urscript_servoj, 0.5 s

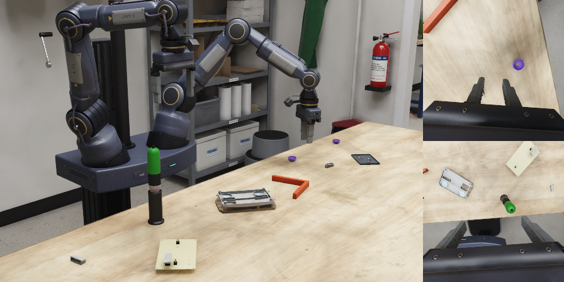R joints -18 18 3 73 -20 96 20, 454 -171 365, 0 0 -100, 0 -100 0, 110. L joints 16 32 -18 80 -9 59 35, 474 467 112, -1 0 -100, -88 48 1, 35. Torso joints 455. Base. Camera 1499 -1109 644, -67 69 -28, 72 69 0
servoj([-0.3169, 0.3206, 0.0544, 1.2782, -0.3439, 1.6681, 0.3575]) # right
rq_move(0) # right
servoj([0.2864, 0.5650, -0.3117, 1.3912, -0.1584, 1.0313, 0.6025]) # left
rq_move(173) # left
set_torso([0.455])
set_base([0.000, 0.000, 0.0000])

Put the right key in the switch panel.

servoj([0.4151, 0.7452, -0.3482, 1.1720, -0.0504, 1.0363, 0.7238]) # left
rq_move(191) # left
